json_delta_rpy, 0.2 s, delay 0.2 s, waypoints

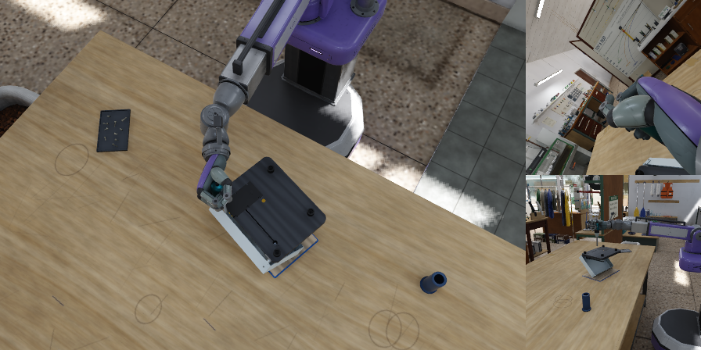R 784 235 352, 28 96 3, 96 -28 -4, 0, tips 38 65 101, 19 31 73, 5 29 74, -8 25 71, -22 30 73. Base. Camera 1023 477 1300, -33 -22 -92, -53 85 -2

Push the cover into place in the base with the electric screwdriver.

{"arm": {"position": {"x": 0.5, "y": -0.2, "z": -4.5}, "rotation": {"roll": -0.4, "pitch": 0.2, "yaw": 0.0}, "thumb": {"thumb_x": -3.0, "thumb_y": 1.3, "thumb_z": 0.4}, "index": {"index_x": -0.3, "index_y": 0.1, "index_z": 0.0}, "middle": {"middle_x": 0.2, "middle_y": 0.9, "middle_z": -9.7}, "ring": {"ring_x": 0.2, "ring_y": 2.1, "ring_z": -25.8}, "little": {"little_x": 4.3, "little_y": -1.6, "little_z": -24.6}}, "base": {"forward": 0.1, "left": 0.0, "turn_left": 0.0}}
